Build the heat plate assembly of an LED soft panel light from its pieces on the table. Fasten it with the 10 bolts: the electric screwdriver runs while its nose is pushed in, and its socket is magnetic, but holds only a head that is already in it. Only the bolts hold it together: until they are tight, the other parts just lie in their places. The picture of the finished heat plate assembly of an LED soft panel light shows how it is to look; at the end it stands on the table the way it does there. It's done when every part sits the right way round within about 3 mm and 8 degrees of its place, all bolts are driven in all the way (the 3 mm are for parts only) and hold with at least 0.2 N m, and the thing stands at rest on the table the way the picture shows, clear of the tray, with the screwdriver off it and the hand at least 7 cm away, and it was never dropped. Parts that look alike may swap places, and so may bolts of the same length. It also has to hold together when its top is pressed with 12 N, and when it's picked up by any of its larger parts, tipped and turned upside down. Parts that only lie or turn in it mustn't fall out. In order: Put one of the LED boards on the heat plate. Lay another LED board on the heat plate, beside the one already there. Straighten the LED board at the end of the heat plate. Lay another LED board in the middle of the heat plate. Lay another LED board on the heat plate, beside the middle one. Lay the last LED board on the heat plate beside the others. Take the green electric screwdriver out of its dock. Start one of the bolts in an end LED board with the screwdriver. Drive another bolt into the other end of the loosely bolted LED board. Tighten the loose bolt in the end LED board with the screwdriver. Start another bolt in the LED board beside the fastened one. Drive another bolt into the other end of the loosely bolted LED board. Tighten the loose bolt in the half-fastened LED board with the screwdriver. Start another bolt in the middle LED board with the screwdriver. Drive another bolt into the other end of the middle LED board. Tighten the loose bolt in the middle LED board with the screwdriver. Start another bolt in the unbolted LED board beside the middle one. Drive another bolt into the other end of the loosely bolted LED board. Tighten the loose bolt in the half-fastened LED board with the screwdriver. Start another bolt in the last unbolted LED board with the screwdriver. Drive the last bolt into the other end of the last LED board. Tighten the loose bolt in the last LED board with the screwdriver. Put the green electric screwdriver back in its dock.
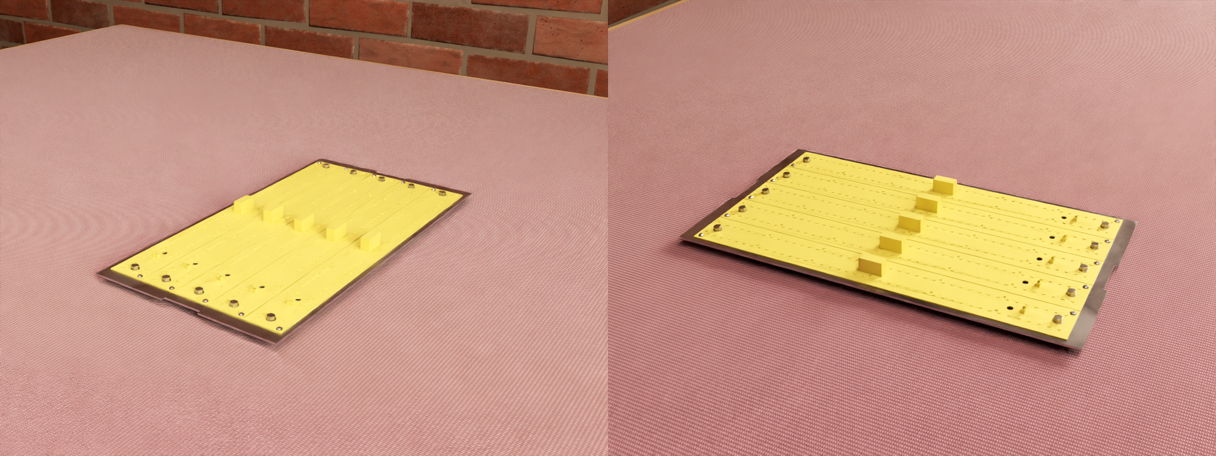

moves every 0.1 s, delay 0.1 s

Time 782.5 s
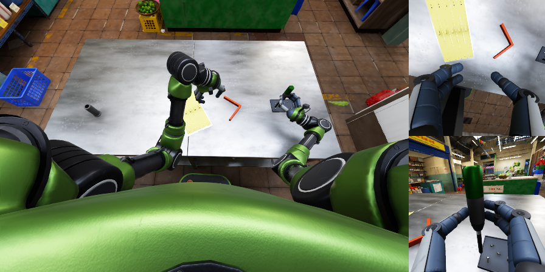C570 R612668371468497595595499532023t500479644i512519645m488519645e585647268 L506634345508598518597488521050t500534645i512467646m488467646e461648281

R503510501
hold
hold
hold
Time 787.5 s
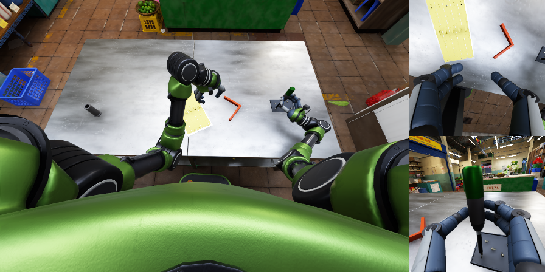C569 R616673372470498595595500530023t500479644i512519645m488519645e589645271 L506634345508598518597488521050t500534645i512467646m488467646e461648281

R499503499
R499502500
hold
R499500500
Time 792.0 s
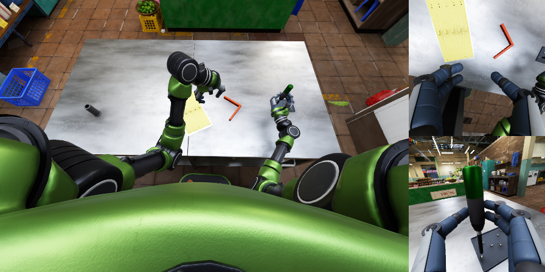C569 R612670374537498593593500463023t500479644i512519645m488519646e559655246 L506634345508598518597488521050t500534645i512467646m488467646e461648281

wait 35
Ri500485494
hold
hold
hold
hold
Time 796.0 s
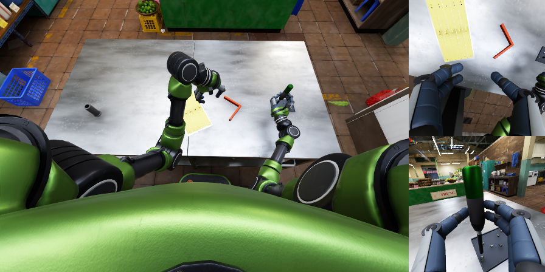C569 R612670374537497593593500463023t500479644i512519645m488519646e559655246 L506634345508598518597488521050t500534645i512467646m488467646e461648281

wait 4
R501494501498500500500
R502487504496500501500
R505485510492499504500
R507490516487498506500
R509497521482497508500
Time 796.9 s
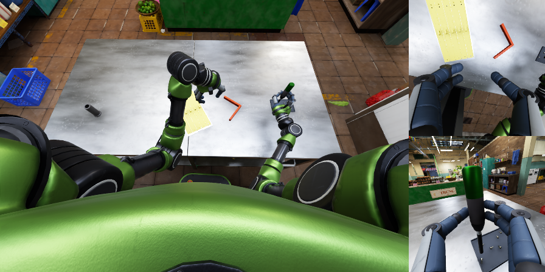C569 R613668375537500593593500463023t500479644i512519645m488519646e559655247 L506634345508598518597488521050t500534645i512467646m488467646e461648281

R510502524479497509500
R509504525478498510500
R509505525478498510500
R508506524478498510500
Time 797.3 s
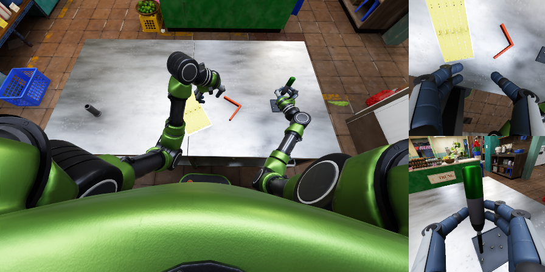C569 R616669384532526591594502466023t500479644i512519645m488519646e565654256 L506634345508598518597488521050t500534645i512467646m488467646e461648281

R508507523477497510500i500486495
R508508523477497510500
R508511523477497510500
R508513523478497510500
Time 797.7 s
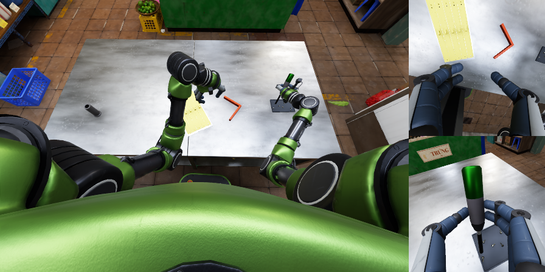C569 R619672392525553581595504468023t500479644i512519645m488519646e574650269 L506634345508598518597488521050t500534645i512467646m488467646e461648281

R507514522478497510500
R507513519479497509500
R506513517480497509500
R504513514482498508500
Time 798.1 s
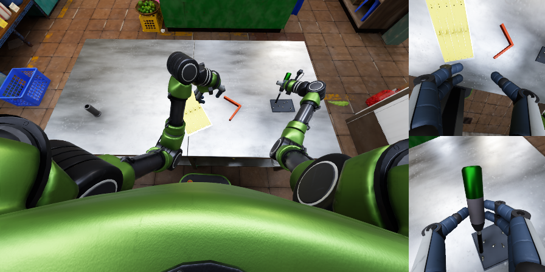C570 R621678399516572568595507470023t500479644i512519645m488519646e583640285 L506634344508598518597488521050t500534645i512467646m488467646e461648281

R502514512484498507500
R500515508489499504500
R500517504494499502500
R499514501
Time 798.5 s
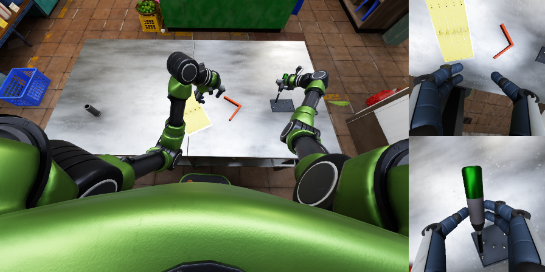C570 R623684404506586550595510471023t500479644i512519645m488519646e590628298 L506634344508598518597488521050t500534645i512467646m488467646e461648281

Rm500485494
R499501499500500500500
hold
hold
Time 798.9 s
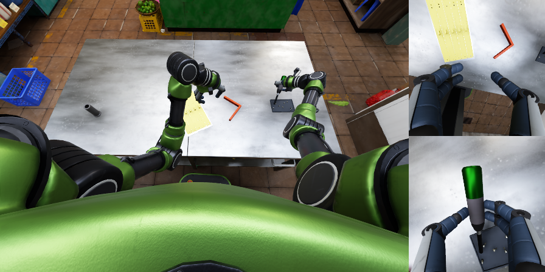C570 R623689404505588548595510471023t500479644i512519645m488519645e591626300 L506634344508598518597488521050t500534645i512467646m488467646e461648281

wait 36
R499498497
R498499495m500486495
R497500492500499500500
R495500490
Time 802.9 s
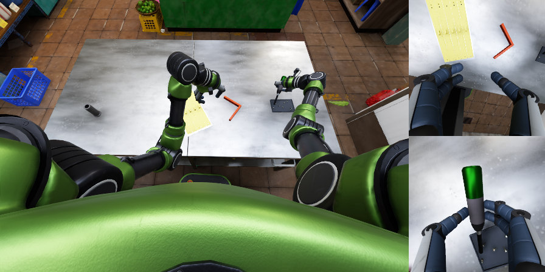C570 R623689404506588548595510471023t500479644i512519645m488519645e591626299 L506634344508598518597488521050t500534645i512467646m488467646e461648281

R494501487
R494503485
R495502485
R495500486
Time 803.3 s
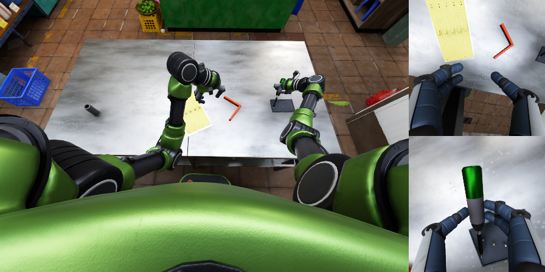C570 R621690400505588548595510472023t500479644i512519645m488519645e590630296 L506634344508598518597488521050t500534645i512467646m488467646e461648281

R495498488
R495498489
R497498491
hold
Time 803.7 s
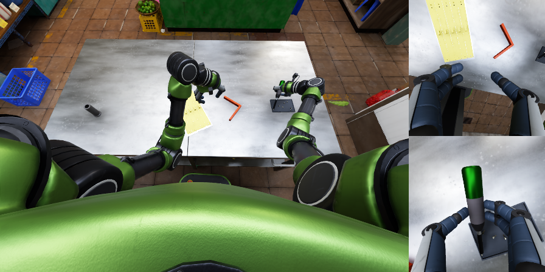C570 R620690396505588548596510472023t500479644i512519645m488519645e588634292 L506634344508598518597488521050t500534645i512467646m488467646e461648281

R499498496m500485495
R498499496
hold
hold
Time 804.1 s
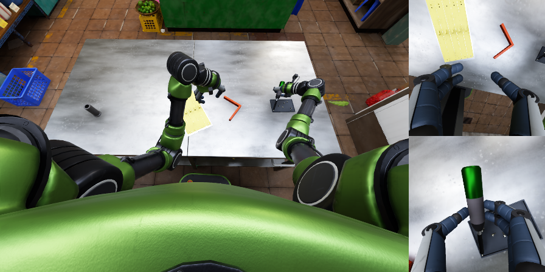C570 R620690395505588548596510472023t500479644i512519645m488519645e587635291 L506634344508598518597488521050t500534645i512467646m488467646e461648281

hold
hold
hold
hold
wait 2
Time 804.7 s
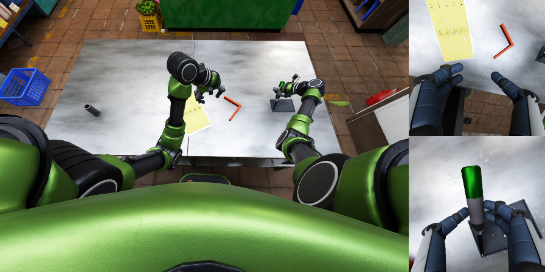C570 R620690395505588548596510472023t500479644i512519645m488519646e587635290 L506634344508598518597488521050t500534645i512467646m488467646e461648281

hold
hold
hold
hold
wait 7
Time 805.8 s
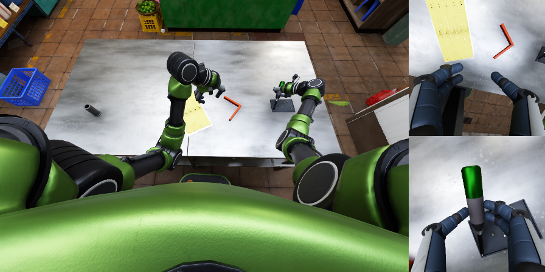C570 R620690395505588548596510472023t500479644i512519645m488519646e587635290 L506634344508598518597488521050t500534645i512467646m488467646e461648281

hold
hold
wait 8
R499498498500501500500
R499499498
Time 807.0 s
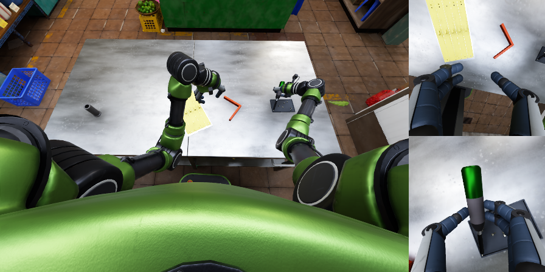C570 R620690395505588548596510472023t500479644i512519645m488519646e587635290 L506634344508598518597488521050t500534645i512467646m488467646e461648281

R499499498500502500500
hold
R498500497
R498501495499501500500
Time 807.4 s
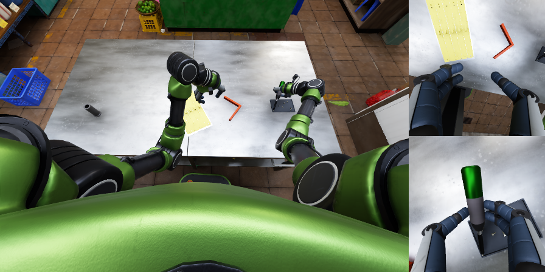C570 R620690395506588548595510471023t500479644i512519645m488520646e587636290 L506634344508598518597488521050t500534645i512467646m488467646e461648281

R498502495
R498503496497501501500
R498504497496500502500
R498504498495500502500
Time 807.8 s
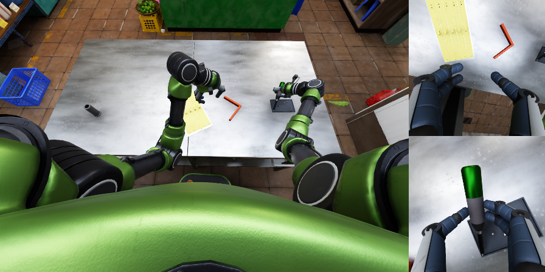C570 R620691394506588547595510470023t500479644i512519645m488520646e587636290 L506634344508598518597488521050t500534645i512467646m488467646e461648281

R498504498495500502500
R498503499
R498503499496500501500
R498503499496500502500
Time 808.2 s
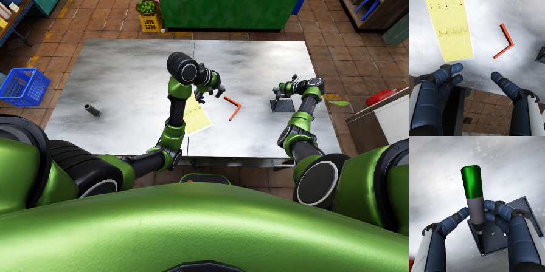C570 R620693394504591542595510470023t500479644i512519645m488520646e588633293 L506634344508598518597488521050t500534645i512467646m488467646e461648281

R498503499495501502500
R498503499495501502500
R498503498496501501500m500484494
R498502498496500501500
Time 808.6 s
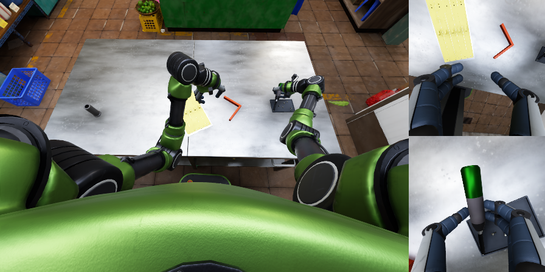C570 R620694395502593537594510469023t500479644i512519645m488520646e590630296 L506634344508598518597488521050t500534645i512467646m488467646e461648281

R498501499
R499498501500500500500
R499495502502500500500
R500493502504500499500
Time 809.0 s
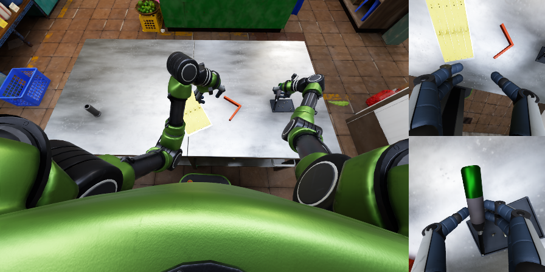C570 R620694396502593536595510469023t500479644i512519645m488520646e591628298 L506634344508598518597488521050t500534645i512467646m488467646e461648281

R501489503506500498500
R501486505507500497500
R501484505508499497500
R500484505508499497500
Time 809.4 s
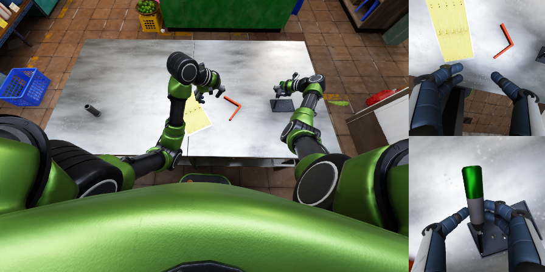C570 R621691397504591541595510470023t500479644i512519645m488520646e590630297 L506634344508598518597488521050t500534645i512467646m488467646e461648281

R500486504507500498500
R500488504
R500492503502500499500
hold
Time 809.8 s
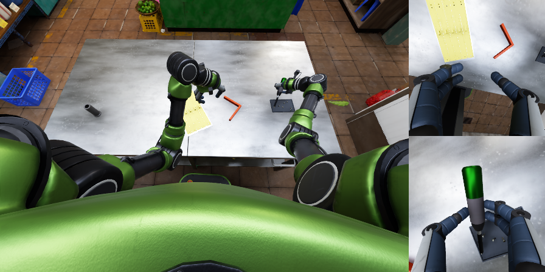C570 R622687399505588548595510471023t500479644i512519645m488520646e589632294 L506634344508598518597488521050t500534645i512467646m488467646e461648281

hold
hold
hold
hold
R499498499
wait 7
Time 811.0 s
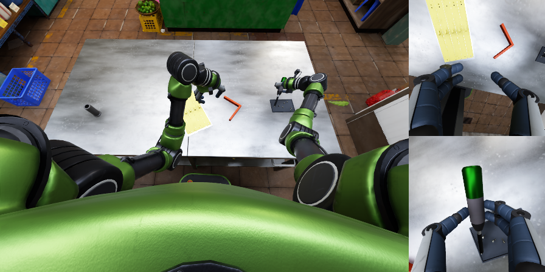C570 R622687400506588548595510471023t500479644i512519645m488520646e589631295 L506634344508598518597488521050t500534645i512467646m488467646e461648281

hold
hold
hold
hold
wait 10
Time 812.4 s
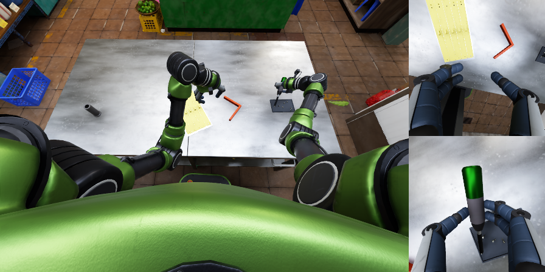C570 R622687400506588548595510471023t500479644i512519645m488520646e589631295 L506634344508598518597488521050t500534645i512467646m488467646e461648281

hold
hold
hold
hold
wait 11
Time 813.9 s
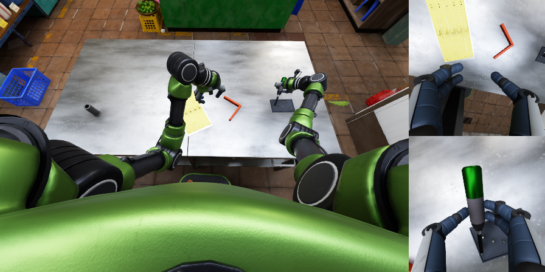C570 R622687400506588548595510471023t500479644i512519645m488520646e589631295 L506634344508598518597488521050t500534645i512467646m488467646e461648281

hold
hold
hold
hold
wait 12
